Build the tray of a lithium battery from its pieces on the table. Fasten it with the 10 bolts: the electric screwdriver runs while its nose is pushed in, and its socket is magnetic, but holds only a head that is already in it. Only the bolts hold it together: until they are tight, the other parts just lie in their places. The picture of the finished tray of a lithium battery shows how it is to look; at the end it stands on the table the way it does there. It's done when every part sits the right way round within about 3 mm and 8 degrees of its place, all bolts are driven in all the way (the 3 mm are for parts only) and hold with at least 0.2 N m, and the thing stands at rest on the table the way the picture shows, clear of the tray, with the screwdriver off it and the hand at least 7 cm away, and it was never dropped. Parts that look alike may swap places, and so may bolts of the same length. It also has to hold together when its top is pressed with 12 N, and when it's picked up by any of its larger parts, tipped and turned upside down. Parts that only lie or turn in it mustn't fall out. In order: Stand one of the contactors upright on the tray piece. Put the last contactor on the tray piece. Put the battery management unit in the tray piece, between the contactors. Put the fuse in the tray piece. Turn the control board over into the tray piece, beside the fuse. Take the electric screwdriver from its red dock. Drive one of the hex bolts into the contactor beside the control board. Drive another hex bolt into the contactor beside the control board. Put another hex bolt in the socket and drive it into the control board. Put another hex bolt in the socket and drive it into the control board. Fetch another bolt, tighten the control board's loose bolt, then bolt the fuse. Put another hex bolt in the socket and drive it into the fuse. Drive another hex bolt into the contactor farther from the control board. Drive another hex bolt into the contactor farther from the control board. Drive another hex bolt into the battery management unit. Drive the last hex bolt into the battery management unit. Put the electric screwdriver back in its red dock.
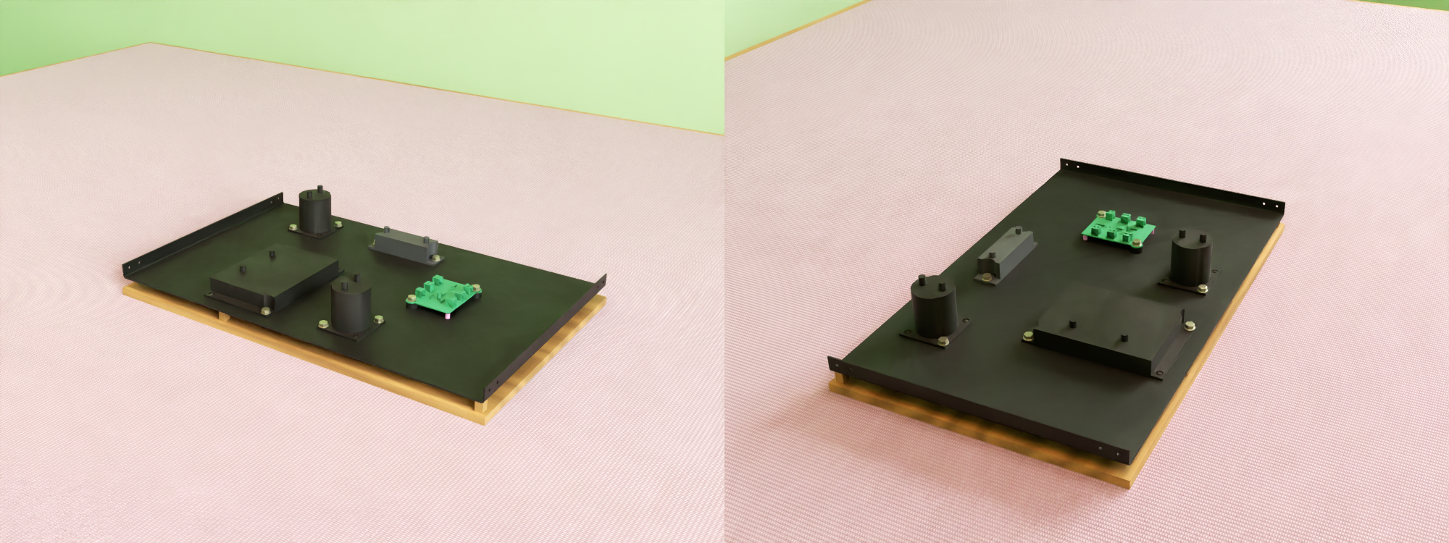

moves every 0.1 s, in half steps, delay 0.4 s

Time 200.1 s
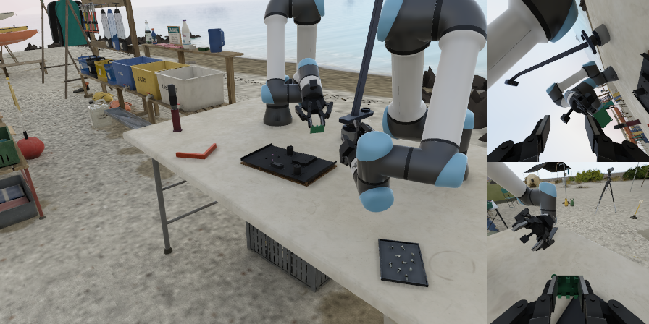C525 R552600534497553415401511510029 L574597505504474597450583524051

R466526532526542462500
R466524532527546463500
R468524533528546466500
R467522535527548467500
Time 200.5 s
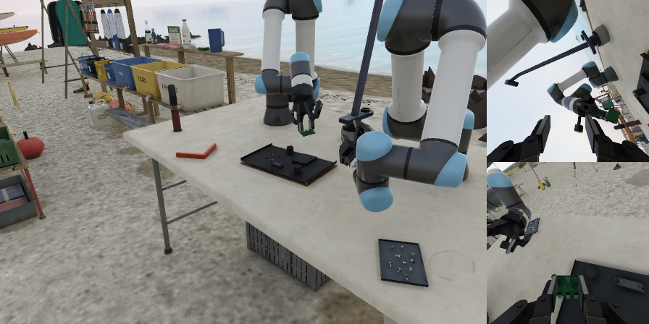C525 R544606542498569428417539540029 L574597505504474597450583524051

R468520533526550472500
R468520533526552475500
R468522533527552477500
R466520532527552477500
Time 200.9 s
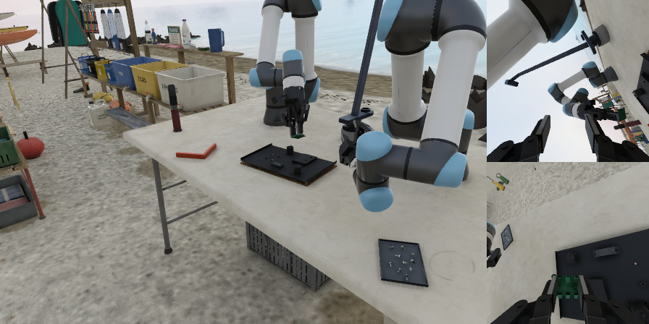C525 R536613550499584446454548575029 L574597505504474597450583524051

R466520532527552480500
R466522532528556483500
R469524532527556487500
R473526533527556490500
